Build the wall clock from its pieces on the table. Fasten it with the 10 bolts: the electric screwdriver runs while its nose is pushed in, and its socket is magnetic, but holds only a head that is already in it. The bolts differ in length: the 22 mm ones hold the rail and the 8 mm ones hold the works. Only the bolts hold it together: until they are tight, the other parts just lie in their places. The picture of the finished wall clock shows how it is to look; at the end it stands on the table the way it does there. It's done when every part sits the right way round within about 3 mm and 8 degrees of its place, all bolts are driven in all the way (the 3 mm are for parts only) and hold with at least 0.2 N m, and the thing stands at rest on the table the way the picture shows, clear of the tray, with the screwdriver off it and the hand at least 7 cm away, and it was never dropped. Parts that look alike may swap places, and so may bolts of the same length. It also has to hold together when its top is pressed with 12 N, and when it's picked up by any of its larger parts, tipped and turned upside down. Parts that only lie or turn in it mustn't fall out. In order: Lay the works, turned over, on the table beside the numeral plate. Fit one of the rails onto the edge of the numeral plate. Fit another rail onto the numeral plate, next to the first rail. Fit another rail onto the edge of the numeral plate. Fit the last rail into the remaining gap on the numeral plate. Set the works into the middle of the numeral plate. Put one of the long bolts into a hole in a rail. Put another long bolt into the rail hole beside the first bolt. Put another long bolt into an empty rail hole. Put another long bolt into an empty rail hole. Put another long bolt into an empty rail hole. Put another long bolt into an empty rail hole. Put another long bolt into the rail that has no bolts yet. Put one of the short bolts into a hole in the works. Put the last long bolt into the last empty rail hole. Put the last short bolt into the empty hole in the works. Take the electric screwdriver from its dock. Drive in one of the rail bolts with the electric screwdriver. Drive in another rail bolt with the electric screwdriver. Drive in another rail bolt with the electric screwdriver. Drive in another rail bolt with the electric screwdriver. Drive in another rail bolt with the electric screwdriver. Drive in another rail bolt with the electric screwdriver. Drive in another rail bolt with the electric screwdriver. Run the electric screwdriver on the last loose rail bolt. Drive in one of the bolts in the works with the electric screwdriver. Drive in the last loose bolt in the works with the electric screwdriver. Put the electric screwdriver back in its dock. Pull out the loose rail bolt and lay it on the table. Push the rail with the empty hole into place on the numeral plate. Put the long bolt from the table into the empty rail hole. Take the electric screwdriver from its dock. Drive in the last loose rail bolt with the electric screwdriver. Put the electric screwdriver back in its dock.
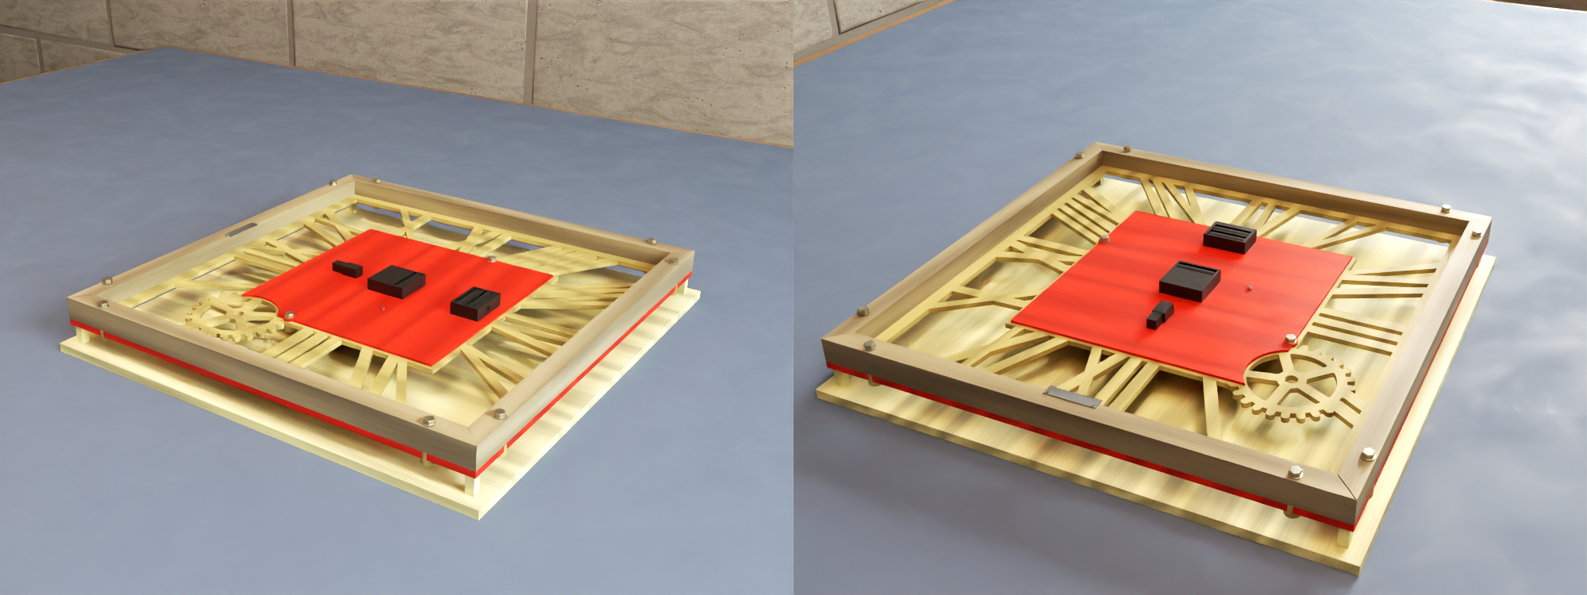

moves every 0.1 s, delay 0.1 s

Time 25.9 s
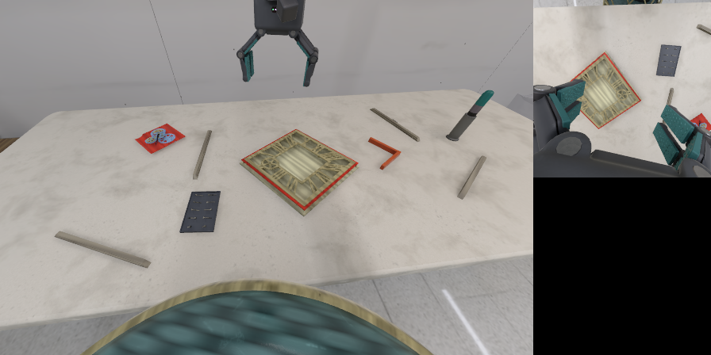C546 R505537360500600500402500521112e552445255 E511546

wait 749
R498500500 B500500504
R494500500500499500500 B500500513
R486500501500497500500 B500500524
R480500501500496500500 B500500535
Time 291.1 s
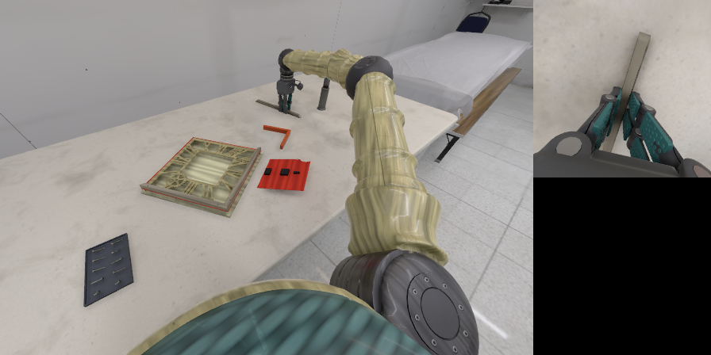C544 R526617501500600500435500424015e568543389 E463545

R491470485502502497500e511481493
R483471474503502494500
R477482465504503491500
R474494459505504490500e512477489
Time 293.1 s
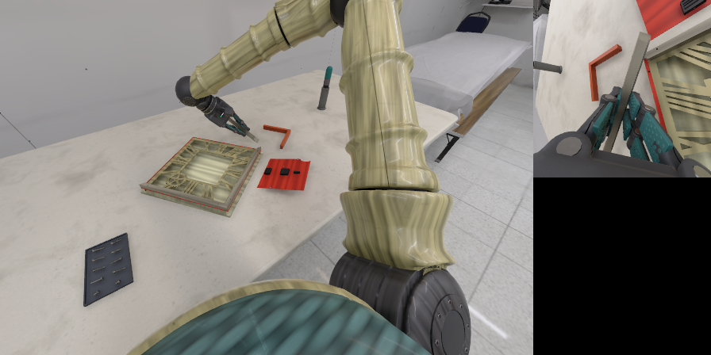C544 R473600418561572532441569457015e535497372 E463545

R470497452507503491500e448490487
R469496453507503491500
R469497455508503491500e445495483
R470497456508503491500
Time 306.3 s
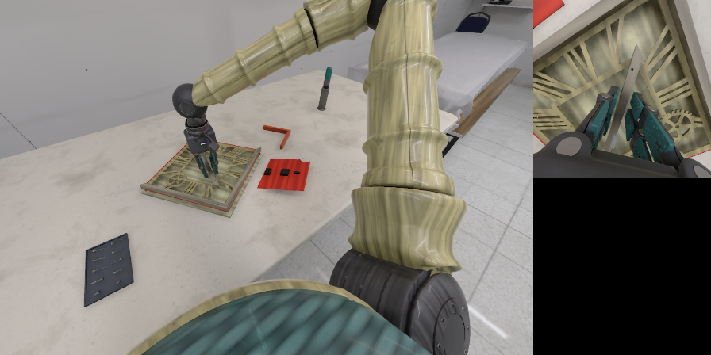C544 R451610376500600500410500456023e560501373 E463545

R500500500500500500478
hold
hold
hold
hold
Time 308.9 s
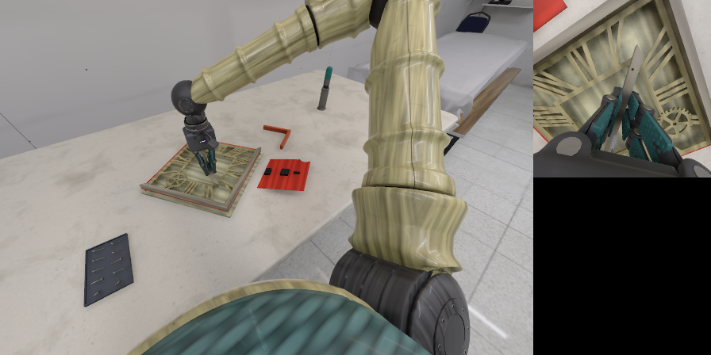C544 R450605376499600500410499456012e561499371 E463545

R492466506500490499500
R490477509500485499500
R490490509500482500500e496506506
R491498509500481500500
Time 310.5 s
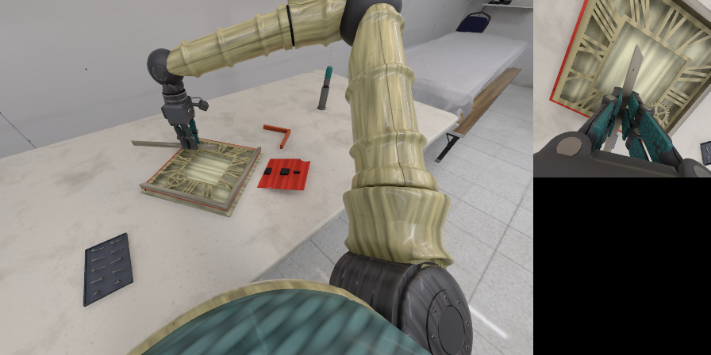C544 R434594392500600499497499400012e550510380 E463545

R489500509500481500500
R489500509500481500500
R489500510500481500500e492510506
R490500510500481501500
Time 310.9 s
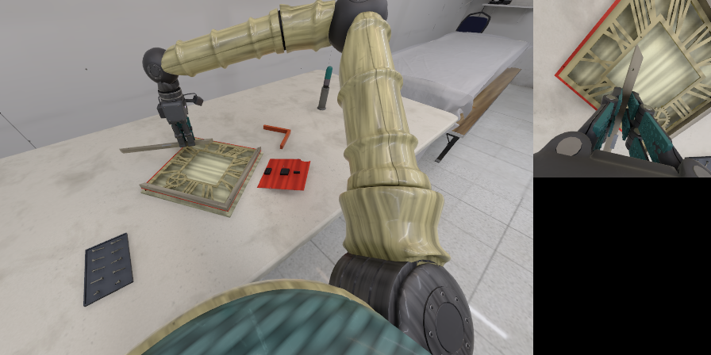C544 R429595397500600499526499403012e546513382 E463545

R490501510500481501500
R490501510501481500500
R490500510501482500500
R489499511500482500500e491510504
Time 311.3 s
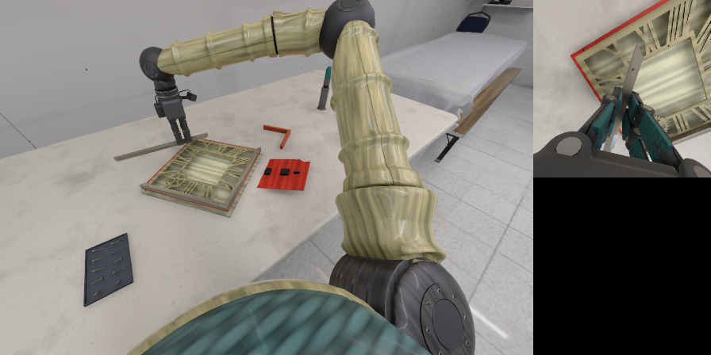C544 R425595401500600499552499415012e542516383 E463545

R489498511500481501500
R489500511500481500500
R489499509500481500500
R489500509501481500500
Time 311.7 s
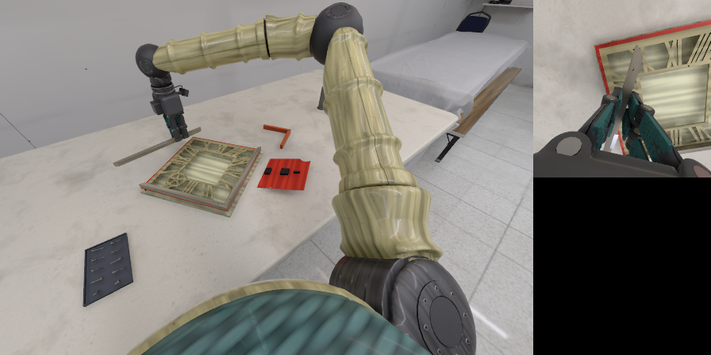C544 R420594406500600499574499433012e537519385 E463545

R489501510501481501500e491509504
R489501510500481501500
R489501510500481500500
R491504508500483500500
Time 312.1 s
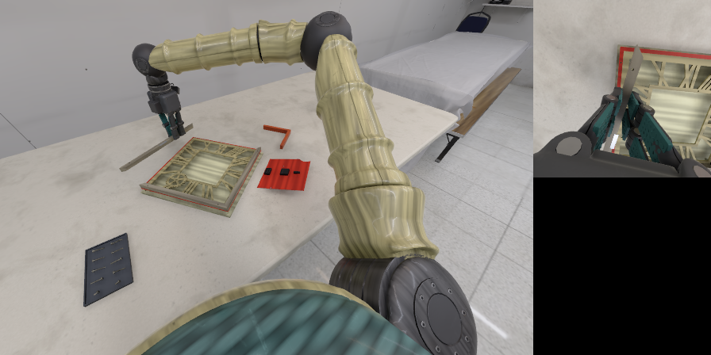C544 R416595411500600499590499457012e532523386 E463545

R494507506500487500500
R497509503500493500500
R498510500e500507503
R500514498501500501500
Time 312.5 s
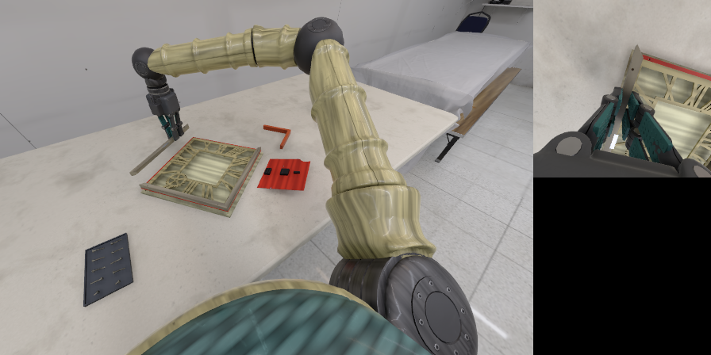C544 R414599412501600499595499469012e530526387 E463545

R502520498
R503522499500500500500
R501518499
R501510499
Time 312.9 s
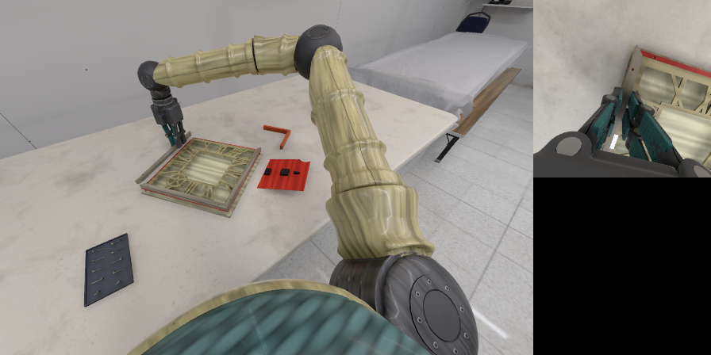C544 R415608412500600500595500469012e531529388 E463545

hold
hold
hold
hold
hold
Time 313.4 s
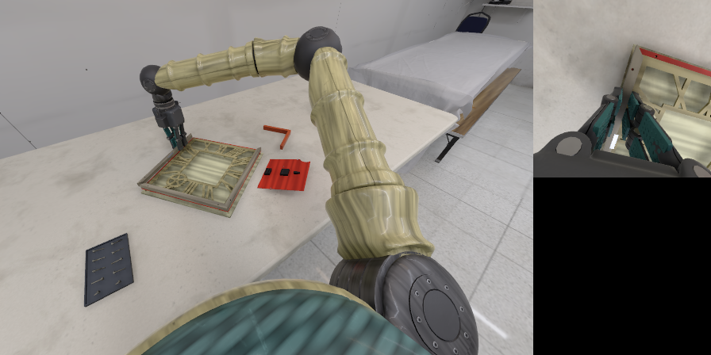C544 R415609412500600500595500469012e531529389 E463545

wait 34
R500500500e501504501
R502502499
R504504499
R504502498
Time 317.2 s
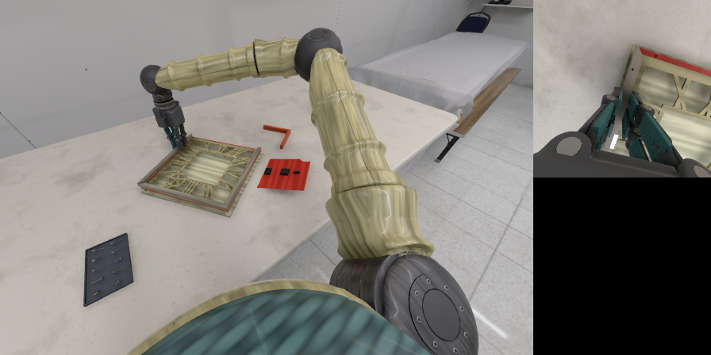C544 R416610412500600500595500468012e532530389 E463545

R502501498
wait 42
R501501500
hold
hold
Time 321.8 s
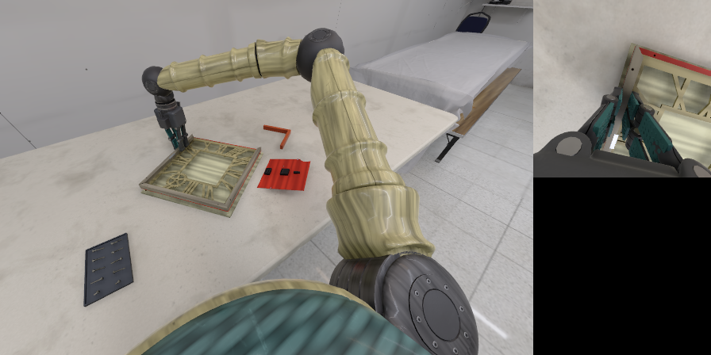C544 R416610412500600500595500469012e533530389 E463545

R500501499
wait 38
R501500500
hold
hold
R501500500
hold
hold
hold
hold
hold
hold
hold
hold
hold
hold
hold
hold
hold
hold
hold
hold
hold
hold
hold
hold
hold
hold
hold
hold
hold
hold
hold
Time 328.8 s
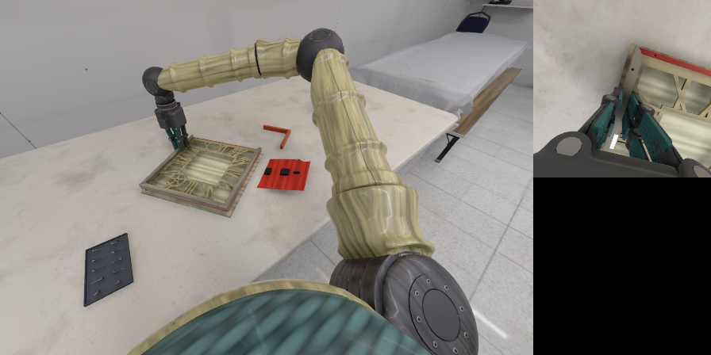C544 R416610412500600500595500469012e533530389 E463545

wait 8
R501500500500500499514
R501500500500500499509
hold
hold
hold
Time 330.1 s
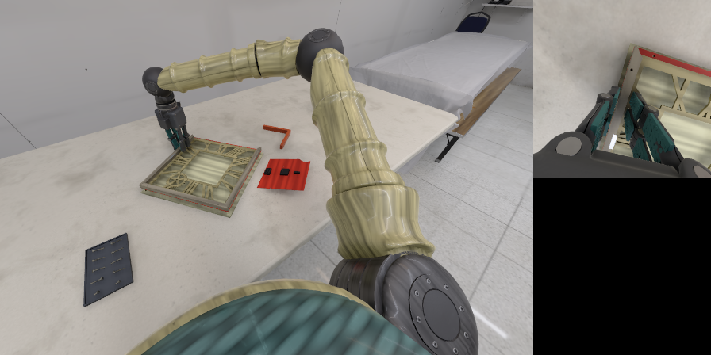C544 R417610412501600500595499468022e532530389 E463545

hold
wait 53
E504500
E523500
E554499
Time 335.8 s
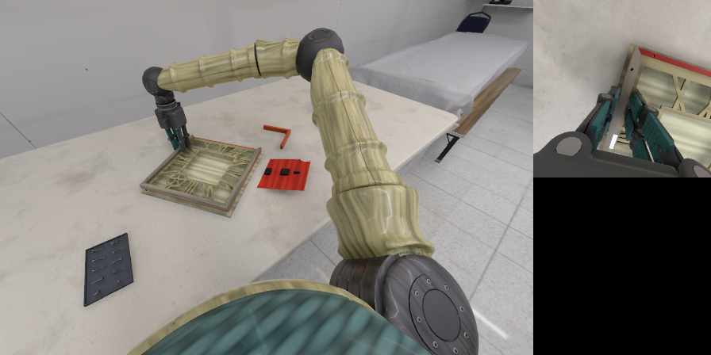C544 R418610413501600500595499468021e534530389 E464545

E588499
E612499
E621499
E612499
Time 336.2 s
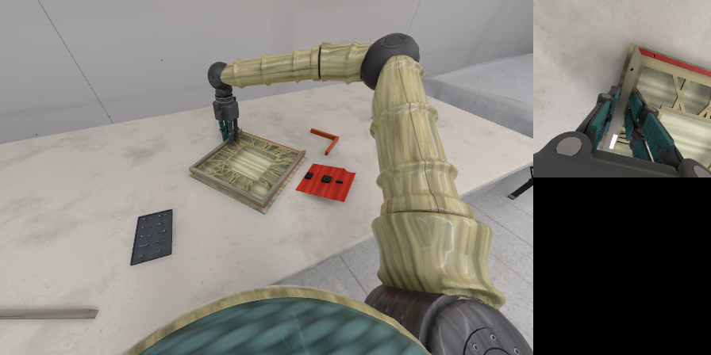C544 R489610429500600499577499436021e589530365 E485545

E586499
R499500500 E551499
hold
hold
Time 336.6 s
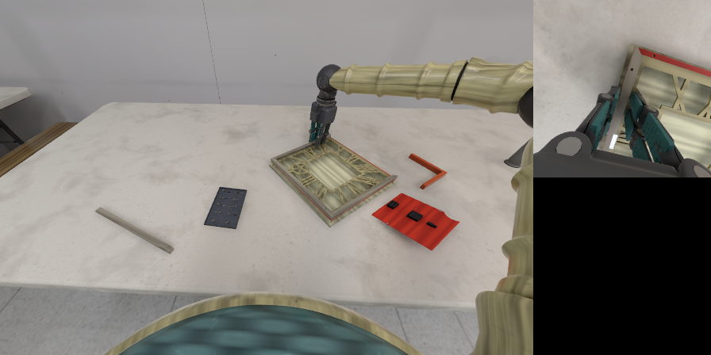C544 R559610419500600499550499413021e630530325 E505544

hold
hold
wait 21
R500499500
R500491500
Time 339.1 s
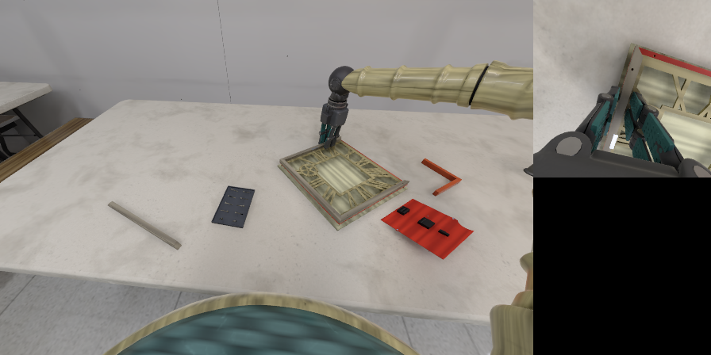C544 R562610418500600499548499412021e631530323 E506544

R499481500500500500515
R492471495500501500500e499488495
R484468488500503500500
R471479480500506500500
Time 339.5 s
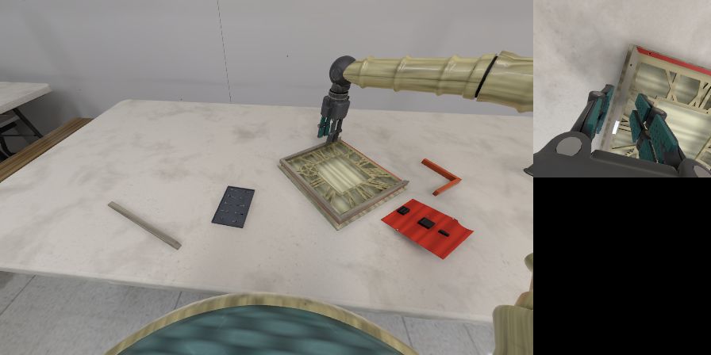C544 R559600416500600500546500411037e631525321 E506544

R460491474500509500500e490487501
R454500471500510500500
R454501470500509500500
R454501468499509500500e485488505
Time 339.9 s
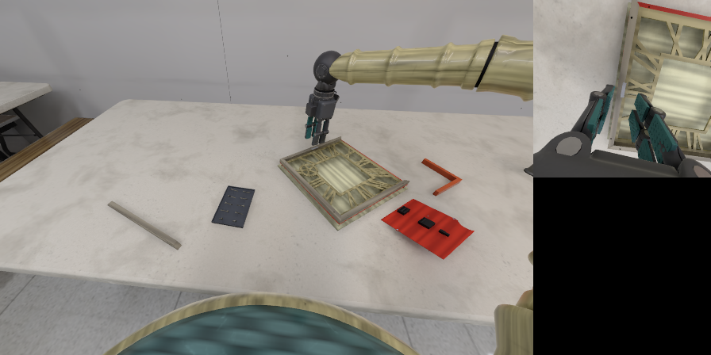C544 R540598404500600500534500406036e625518322 E506544

R455501468499510501500
R454502467500510501500
R453500466500509500500e478486506
R453499466500509500500
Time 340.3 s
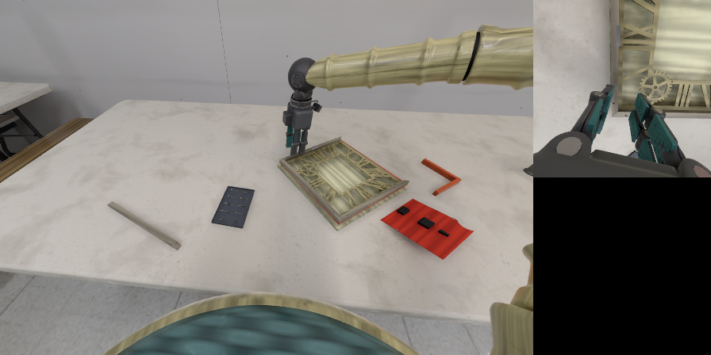C544 R520599390500600500520500402036e617513324 E506544

R455499469499510501500
R455499469499510501500e472487507
R453499468500509500500
R453500468500509500500e467487507
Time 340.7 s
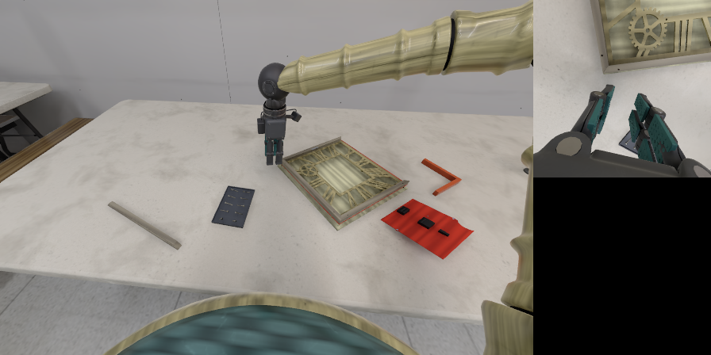C544 R498598375501600500504500400036e604505327 E506544

R455500468500509501500
R456501469499509501500
R457501469499510501500e464487505
R455501470500510500500
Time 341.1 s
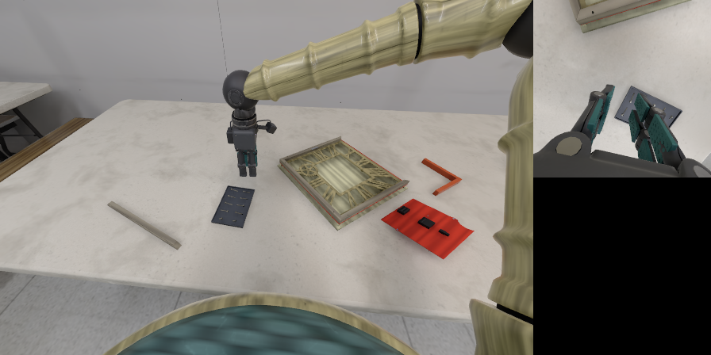C544 R481598363500600500491500400036e588499329 E506544

R455500470500509500500e459488503
R454499468500509501500
R455498467500509501500
R456499466500509501500e457488497
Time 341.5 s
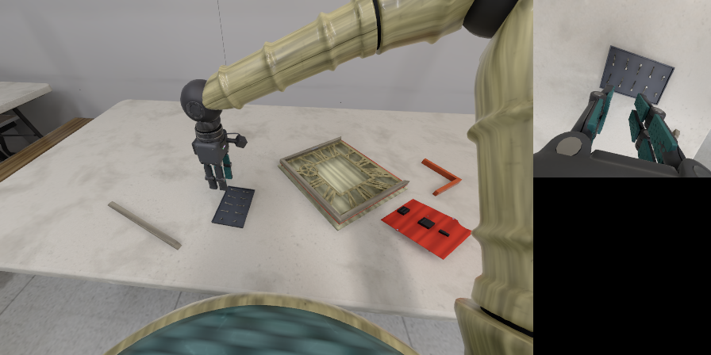C544 R461598350500600500477500403036e569493329 E506544

R457501467500510501500
R459503468499510500500
R459502469499509500500e457493494
R457500470500509501500
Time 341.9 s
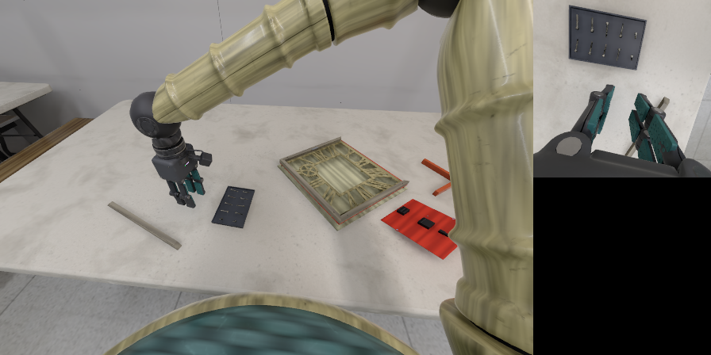C544 R442599336501600500464500407036e550489327 E506544

R456500472500509501500e456495490
R457505472500509501500
R462513474500508501500
R477518483e470505498
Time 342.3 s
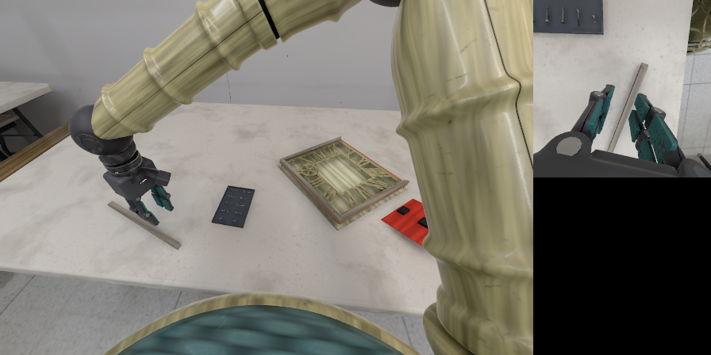C544 R424602325500600500451500413036e530486323 E506544

R492519494
R500513500
hold
R500500500500501500500
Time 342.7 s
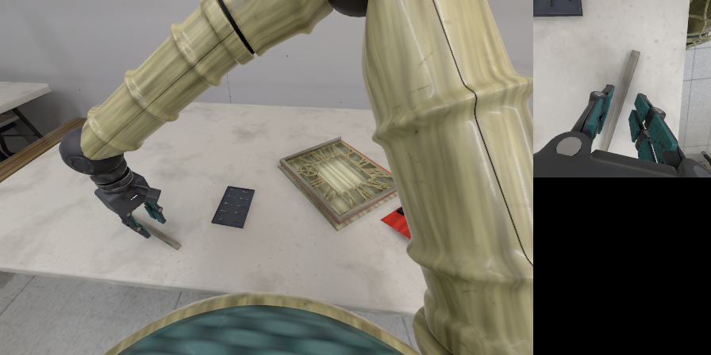C544 R422607323500600500451500413036e526489324 E506544

hold
hold
hold
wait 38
R499502500500500500489
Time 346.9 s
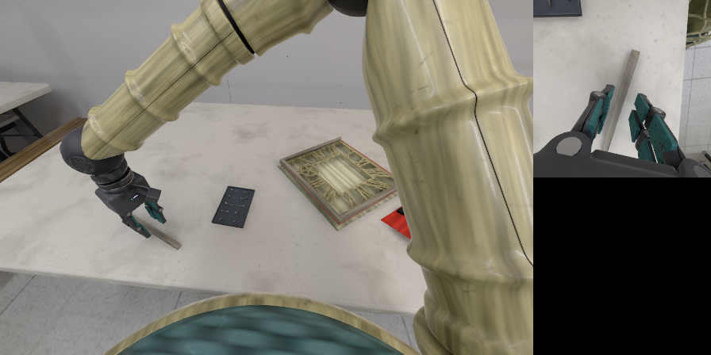C544 R422607323500600500450500413036e526489323 E506544

R495510503
R492517505
R490519505
R492517504e488512505
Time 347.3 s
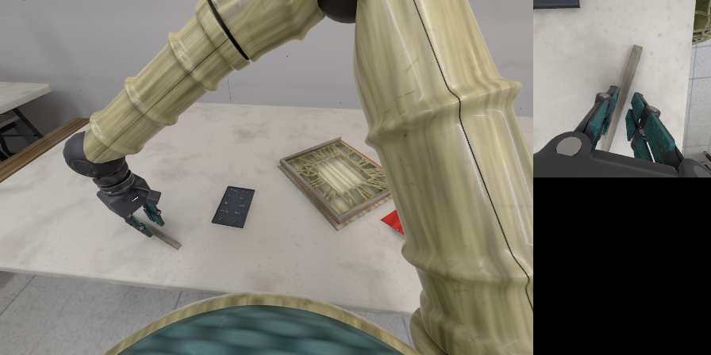C544 R419612324500600500450500413025e521492325 E506544

R496514502
R499511500
R500505500
R500501500
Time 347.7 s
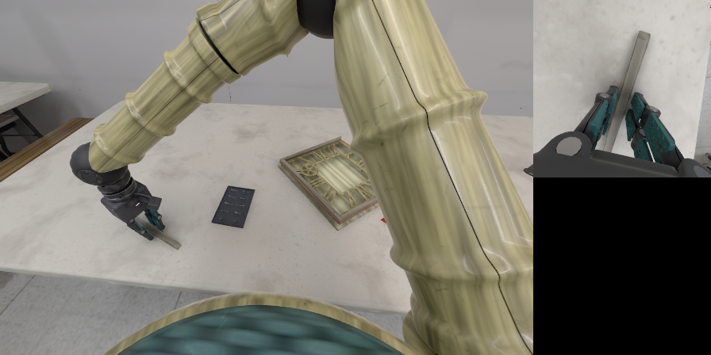C544 R418617325500600500450500413025e519494326 E506544

R500501500500500500475
hold
hold
R500501500
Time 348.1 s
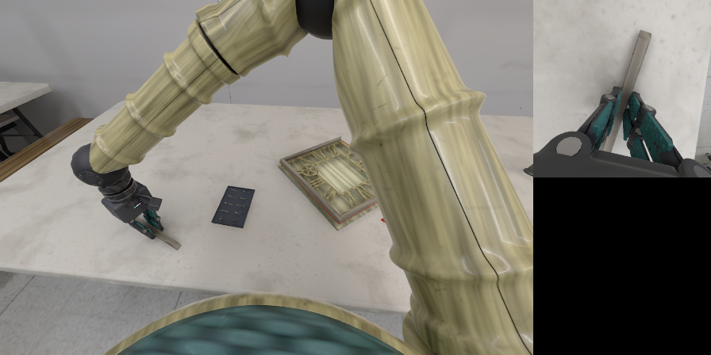C544 R418618325500600500450500413015e519494326 E506544

hold
hold
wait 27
R499493500
R499483499
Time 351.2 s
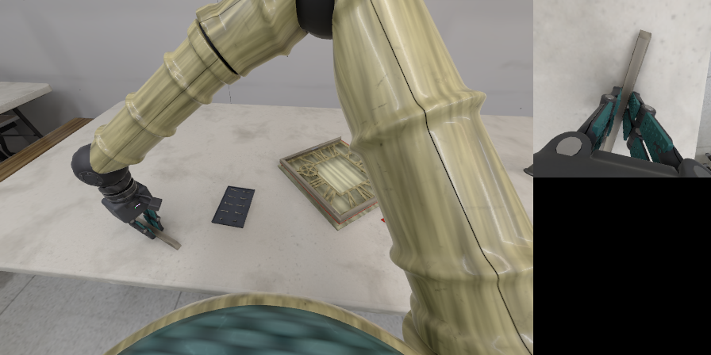C544 R418617325500600500450500413015e519494326 E506544

R500468500e512489496
R502456501500500499500
R511452504499503497500e521483492
R523455508499506495500
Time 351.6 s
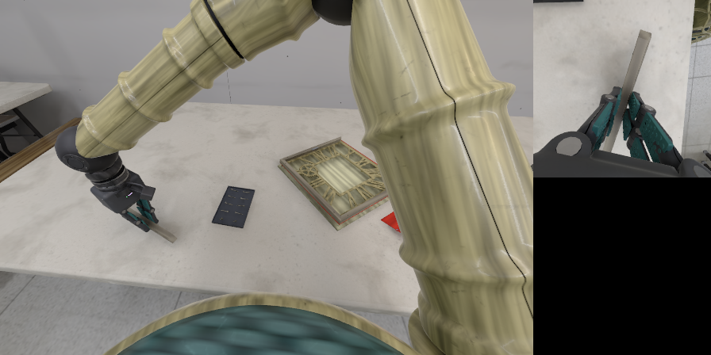C544 R418603326501600500450500414015e526488322 E506544

R537468513498510492500
R547482517498512490500e526488494
R550492518498513488500
R551496519499514487500e519491495
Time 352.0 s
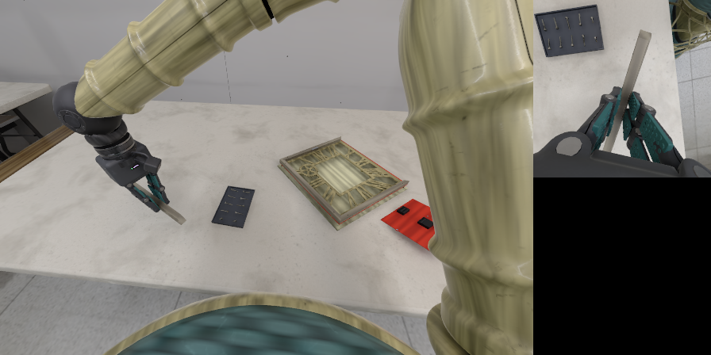C544 R435590331512599497437505422015e537481319 E506544

R551498518500514487500
R551500519500513487500
R551500519501513487500e512492493
R551499518501513487500
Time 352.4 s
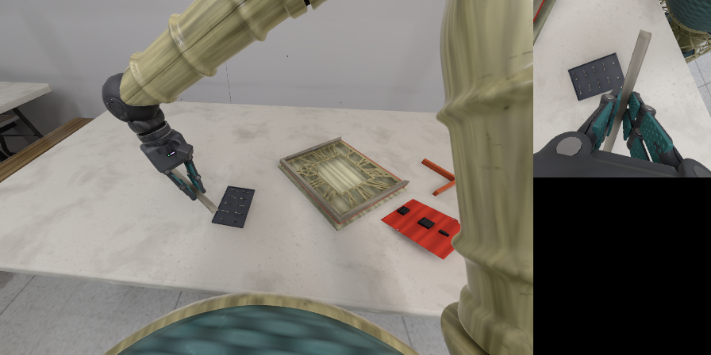C544 R457590339528596492425516436015e544477316 E506544

R552497517502513486500e510491491
R551495518503512486500
R551495518503512486500e506491490
R552497518504512486500
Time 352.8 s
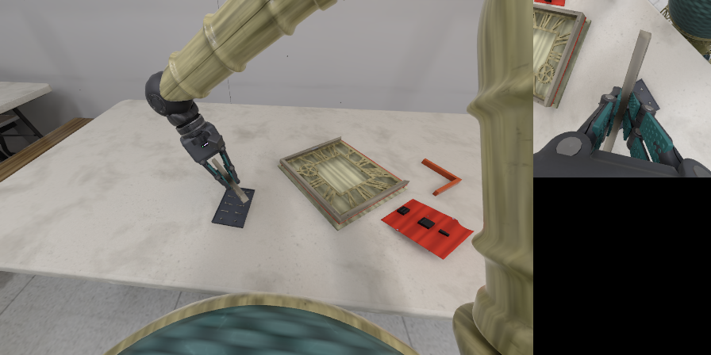C544 R479588346543589487419533451015e549474312 E506544

R553498518504512486500e505493492
R553497517505511486500
R554497517505511486500e502494492
R553495517506511486500
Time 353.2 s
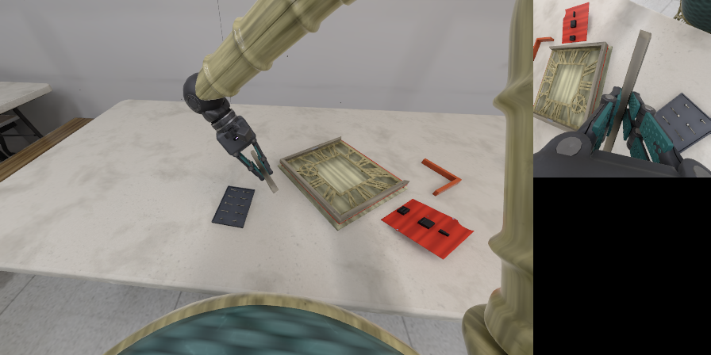C544 R502587353557580483420551468015e551471309 E506544

R551496518506510485500e498496495
R549497519506509485500
R550498518507509485500e494499499
R552496517508509485500
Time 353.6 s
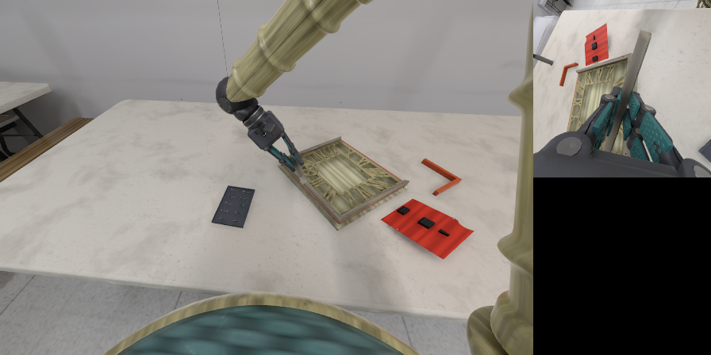C544 R524586360570569479428568485015e550469307 E506544

R552496518508508485500e494500500
R551496520508507485500
R550497520508507485500e493504505
R550497519508507485500
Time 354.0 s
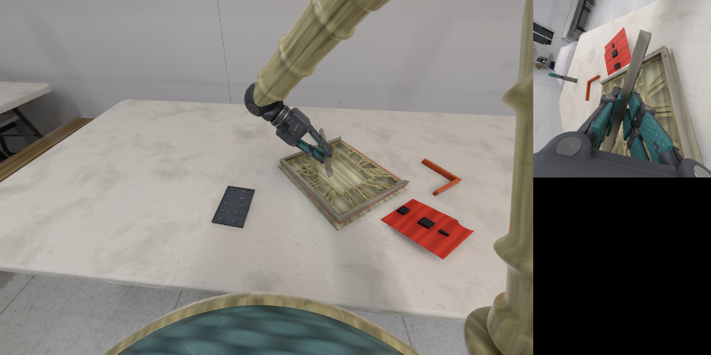C544 R546584368580555476444583501015e548470308 E506544

R541504516507505488500e494508510
R527515511505502492500
R513518506503501495500
R504514502
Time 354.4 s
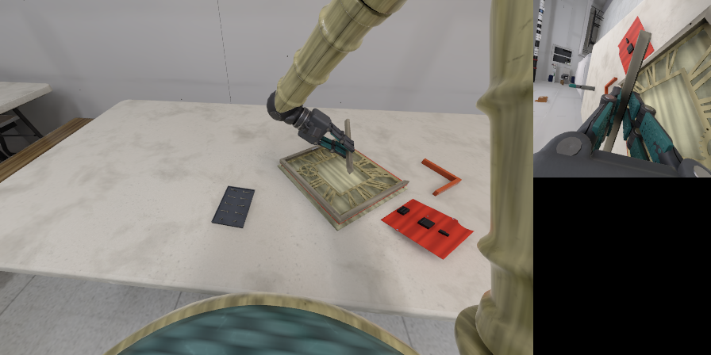C544 R561588373586545475457589512015e546475313 E506544

R499514500e499508508
R498521500
R498529500
R498531500e495517517
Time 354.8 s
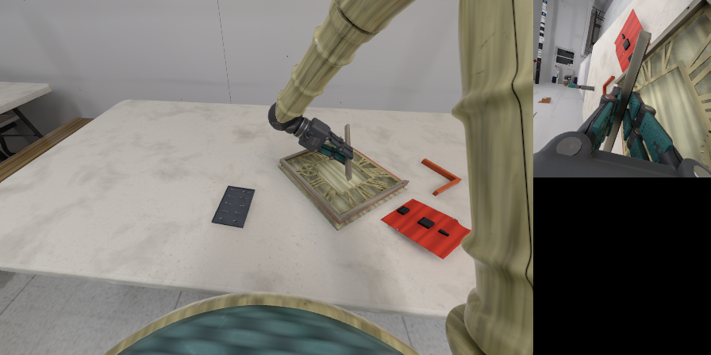C544 R561595374586544475458590512015e544479318 E506544

R498529499
R500524500
R501515500
hold
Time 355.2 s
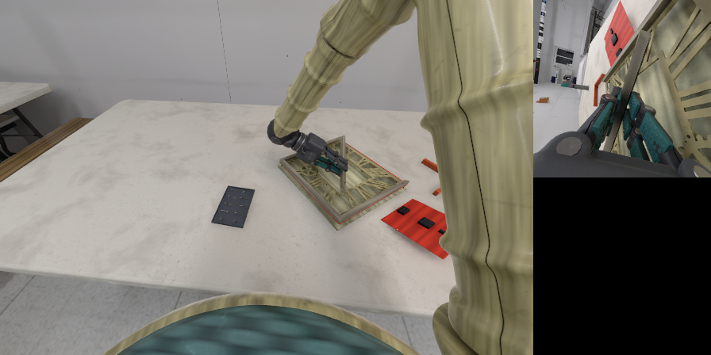C544 R561607373586544475458590512015e542485324 E506544

hold
hold
hold
hold
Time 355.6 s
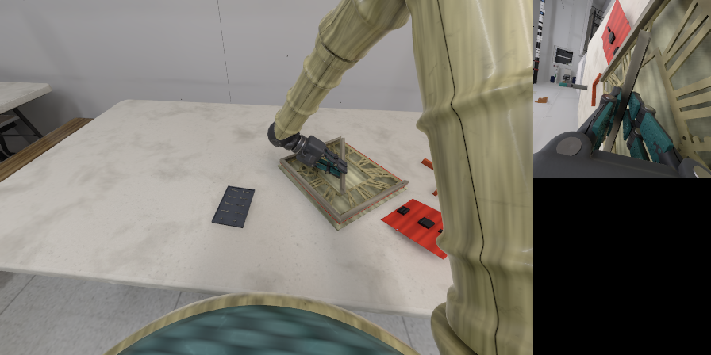C544 R561608373586544475458590512015e542485324 E506544

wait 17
R500504500e502503503
R501508501
R501509501
R501507500
R500504500
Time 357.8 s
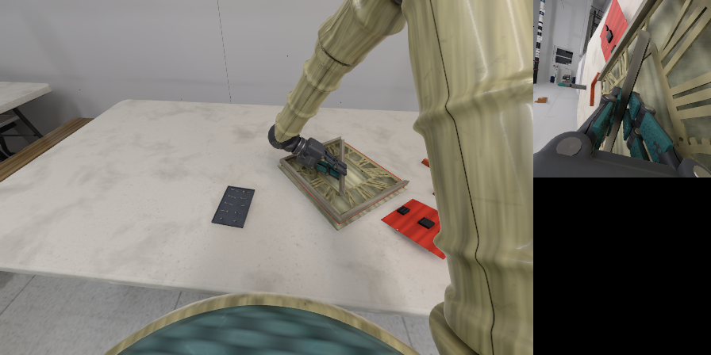C544 R562611374586544475458590512015e543487326 E506544

R500501500500500500515
R500500500500500500505
hold
hold
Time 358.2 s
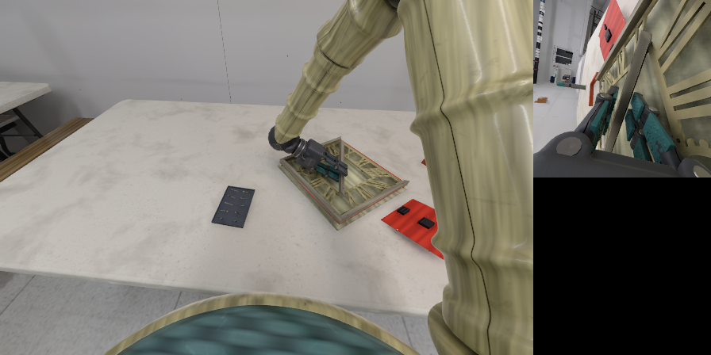C544 R562611374586544475458590512023e542488326 E506544

hold
R499500500
R499501500
hold
